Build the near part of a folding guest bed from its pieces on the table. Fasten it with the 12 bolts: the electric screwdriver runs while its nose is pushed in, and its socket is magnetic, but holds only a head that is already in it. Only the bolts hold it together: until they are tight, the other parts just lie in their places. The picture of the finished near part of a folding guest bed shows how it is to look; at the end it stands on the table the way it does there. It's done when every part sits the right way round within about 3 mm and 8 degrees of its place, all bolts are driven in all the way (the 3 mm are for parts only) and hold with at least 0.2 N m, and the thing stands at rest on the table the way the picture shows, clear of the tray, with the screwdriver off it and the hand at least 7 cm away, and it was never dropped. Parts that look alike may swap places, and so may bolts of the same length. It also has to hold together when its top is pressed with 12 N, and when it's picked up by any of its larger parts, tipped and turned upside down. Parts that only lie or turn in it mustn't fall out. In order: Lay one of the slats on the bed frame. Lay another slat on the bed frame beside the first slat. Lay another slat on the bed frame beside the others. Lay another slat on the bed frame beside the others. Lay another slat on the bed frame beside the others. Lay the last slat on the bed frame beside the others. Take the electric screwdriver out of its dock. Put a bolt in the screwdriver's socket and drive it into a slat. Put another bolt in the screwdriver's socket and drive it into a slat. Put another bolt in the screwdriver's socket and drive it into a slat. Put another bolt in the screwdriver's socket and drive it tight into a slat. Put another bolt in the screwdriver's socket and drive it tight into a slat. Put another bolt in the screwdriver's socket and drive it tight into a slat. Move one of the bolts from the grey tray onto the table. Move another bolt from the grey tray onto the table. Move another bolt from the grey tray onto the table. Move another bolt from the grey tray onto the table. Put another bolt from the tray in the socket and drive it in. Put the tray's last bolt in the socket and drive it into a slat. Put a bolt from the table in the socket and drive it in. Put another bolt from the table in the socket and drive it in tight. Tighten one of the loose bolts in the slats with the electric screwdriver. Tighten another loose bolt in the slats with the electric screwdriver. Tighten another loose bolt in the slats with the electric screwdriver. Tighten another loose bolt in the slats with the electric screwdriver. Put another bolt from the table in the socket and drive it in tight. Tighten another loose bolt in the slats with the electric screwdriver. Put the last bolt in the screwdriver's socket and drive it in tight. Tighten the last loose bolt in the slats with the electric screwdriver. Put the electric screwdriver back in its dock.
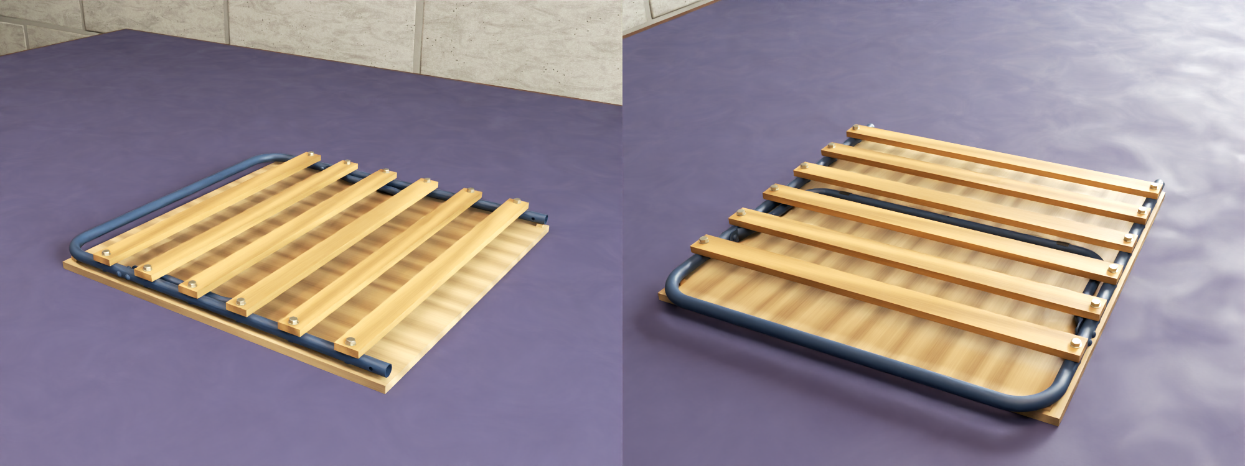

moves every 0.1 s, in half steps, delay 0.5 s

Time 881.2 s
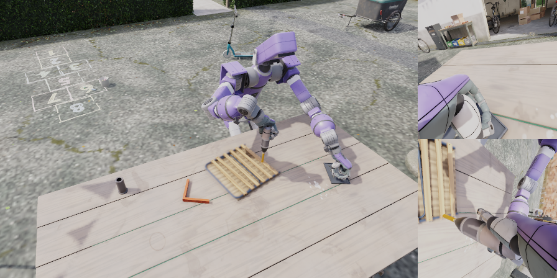C540 R569694472544565438552538577000t569593579i521549593m505542578r487545554e501687532 L663758475486595472411501546000t518460606i519447608m507456568r490458560e646714576

R577524527513470490500 L464464517514542460500t501498499
R578538529511472490500 L461474521513546458500
R575546531509474491500r500501497 L462482523509546458500e532508520
R567552530509478491500 L461486525505548460500
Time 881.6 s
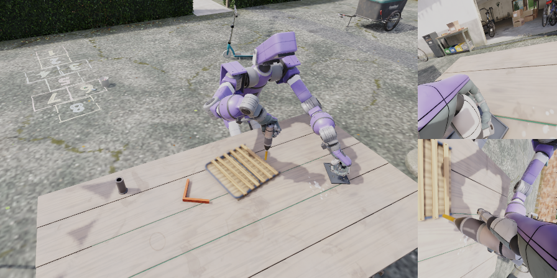C540 R576691474553564445546533582000t569593579i521549593m505542578r487545554e507686530 L660751477494597478418508556000t518460606i519447608m507456568r490458560e649714578

R559558527508482494500e534528497 L461490525502548462500
R547562520507486497500 L460494528498550463500i501502498
R532560516505492497500 L460496528496550464500
R519560513504496498500 L461498530494552465500
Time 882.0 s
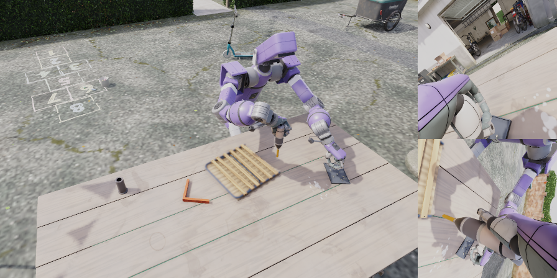C540 R592697481568563463530523593000t569593579i521548593m505542578r487545554e518691527 L653744481518597485444523580000t518460606i519447608m507456568r490458560e654715581

R510556511 L463500529493554466500t500498500e547500542
R504546509 L464500531490554469500
R503536505 L464502531489554472500
R502528504 L464506531490556474500
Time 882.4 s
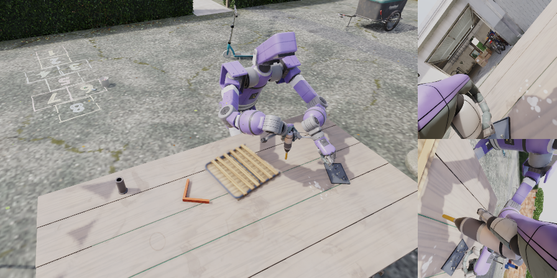C540 R604710486575562475519517597000t569593579i521548593m505542578r487545554e524698527 L646742486538589474483534593000t518460606i519447608m507456568r490458560e662718587

R501518502 L465506530489558477500t500498499e545484543
R499508503 L467504529490558478500
L467506529490560478500
R498498501 L466506527489560481500t500498498i500501500
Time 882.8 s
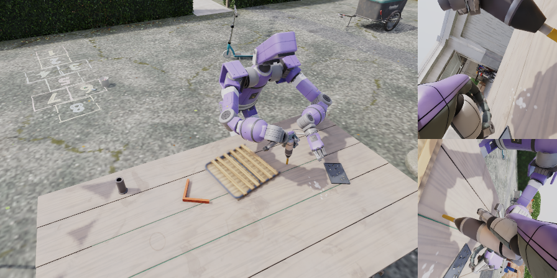C540 R607721488575561476518516597000t569593579i521548593m505542578r487545554e523704528 L638741492544576453528538588000t518460607i520447607m507456568r490458560e672719596

L466508527490560483500
L466510527489560481500
L468512526491560480500
L468514526491558480500
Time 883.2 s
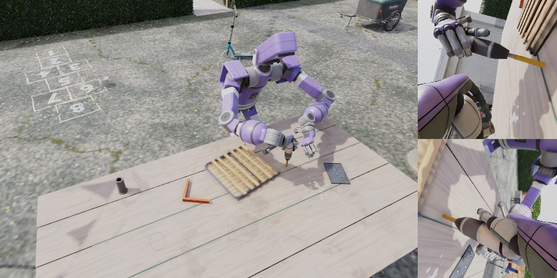C540 R607725488575561476518516597000t569593579i521548593m505542578r487545554e523706529 L630742498533564430568535564000t518459607i520448607m507456568r490458560e680715605

L470514525491560480500
L472522524491558480500
L470528521489558481500
L470538516490552483500
